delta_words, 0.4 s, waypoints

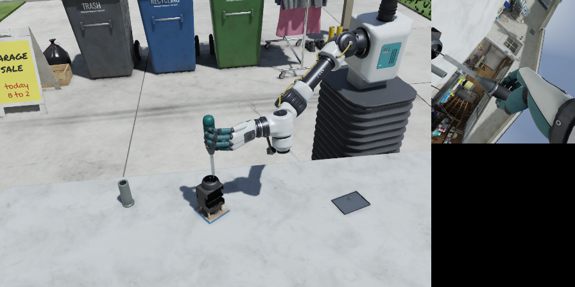R -50 656 961, -92 2 38, -38 2 -92, 30, tips 15 29 123, 20 74 125, 4 74 125, -12 74 122, -28 72 109. Base. Camera 1750, -3 58 81, 100 6 0

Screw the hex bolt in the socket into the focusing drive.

R left 1 down 15 tipaway 0 close 15t500528489i500479494m500494499r501496500l500500500 B500500500
